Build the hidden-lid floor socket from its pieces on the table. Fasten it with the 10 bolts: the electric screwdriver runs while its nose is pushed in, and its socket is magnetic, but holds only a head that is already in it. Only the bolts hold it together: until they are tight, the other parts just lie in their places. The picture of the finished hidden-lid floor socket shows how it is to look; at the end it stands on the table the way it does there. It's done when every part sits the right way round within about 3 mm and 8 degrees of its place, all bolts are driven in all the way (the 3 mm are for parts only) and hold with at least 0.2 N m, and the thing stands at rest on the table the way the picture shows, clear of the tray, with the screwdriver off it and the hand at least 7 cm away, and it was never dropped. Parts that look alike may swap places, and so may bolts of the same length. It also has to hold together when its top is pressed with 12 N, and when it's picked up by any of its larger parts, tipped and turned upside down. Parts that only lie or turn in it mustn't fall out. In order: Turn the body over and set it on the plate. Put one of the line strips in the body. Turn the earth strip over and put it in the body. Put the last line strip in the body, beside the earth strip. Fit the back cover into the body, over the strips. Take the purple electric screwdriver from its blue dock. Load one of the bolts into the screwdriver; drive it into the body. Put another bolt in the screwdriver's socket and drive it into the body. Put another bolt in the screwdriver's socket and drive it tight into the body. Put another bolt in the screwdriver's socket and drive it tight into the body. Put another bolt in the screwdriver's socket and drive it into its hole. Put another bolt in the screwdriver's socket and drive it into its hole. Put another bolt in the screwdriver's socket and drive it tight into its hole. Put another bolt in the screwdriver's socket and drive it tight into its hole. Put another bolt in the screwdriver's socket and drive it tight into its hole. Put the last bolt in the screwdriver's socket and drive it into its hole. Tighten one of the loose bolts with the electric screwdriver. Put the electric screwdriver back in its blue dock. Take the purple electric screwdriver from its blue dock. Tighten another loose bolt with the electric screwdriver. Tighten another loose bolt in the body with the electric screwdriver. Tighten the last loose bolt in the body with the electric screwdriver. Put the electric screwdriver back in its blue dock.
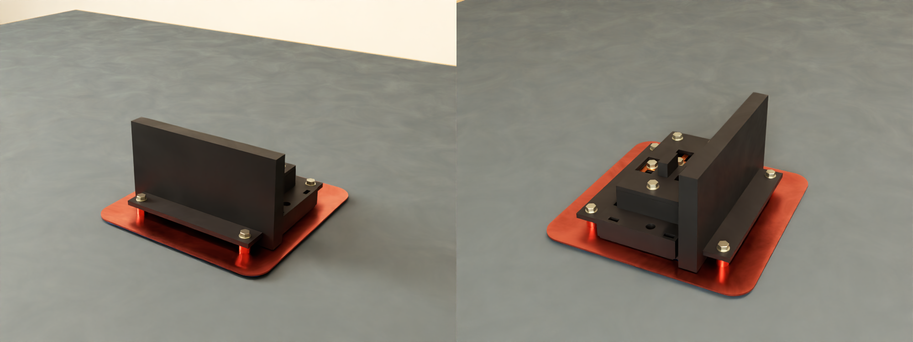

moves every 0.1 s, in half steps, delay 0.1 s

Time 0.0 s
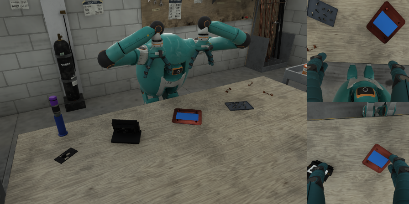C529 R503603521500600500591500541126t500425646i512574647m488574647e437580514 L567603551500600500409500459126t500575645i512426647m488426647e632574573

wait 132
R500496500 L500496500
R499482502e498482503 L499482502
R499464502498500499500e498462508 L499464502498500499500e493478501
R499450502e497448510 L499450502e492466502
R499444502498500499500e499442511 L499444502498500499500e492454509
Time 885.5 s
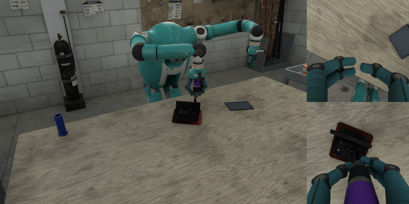C529 R553628506500600507598498522019t500481645i512513645m488520645e481574522 L657622586500600500441500419007t500513630i512489631m488488631e661566661

hold
hold
hold
hold
hold
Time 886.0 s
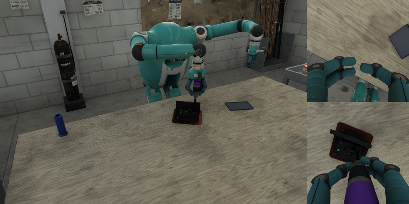C529 R553628506500600507598498521019t500481645i512513645m488520645e481574522 L657622586500600500441500419007t500513630i512489631m488488631e661566661

hold
hold
Ri500487494
hold
hold
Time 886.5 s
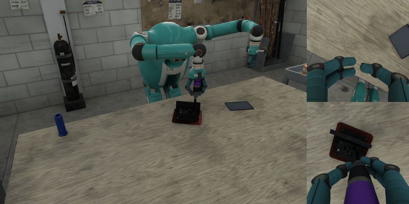C529 R553628506500600507598498521019t500481645i512513645m488520645e481574522 L657622586500600500441500419007t500513630i512489631m488488631e661566661

hold
R499512497
R499506497
R498494496
R490472497
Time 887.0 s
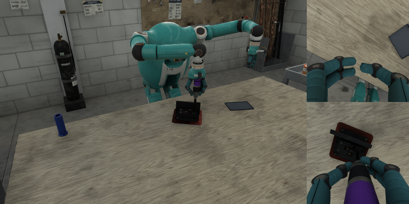C529 R553627506500600507598498521019t500481645i512513645m488520645e481574522 L657622586499600500441500419007t500513630i512489631m488488631e661566661

R478454499
R463440500i500486494
R452448500
R443474500e446482502
R440500501
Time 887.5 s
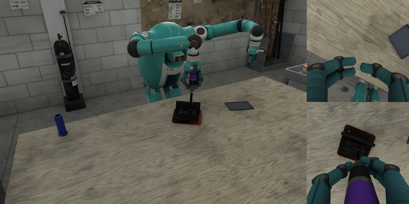C529 R545616506501600506598498521019t500481645i512513645m488521645e474569522 L657622586500600500441500419007t500513630i512489631m488488631e661566661

R449522501
R462528502
R478530502502500501500
R491520500
R498510499
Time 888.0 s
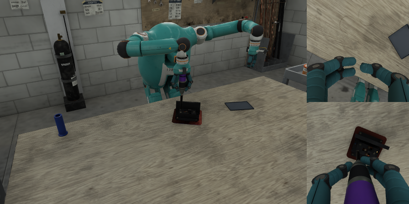C529 R533621506501600506598498521019t500481645i512513646m488521645e462571523 L657622586500600500441500419007t500513630i512489631m488488631e661567661

R500504500
hold
hold
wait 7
R501500498
R503502499
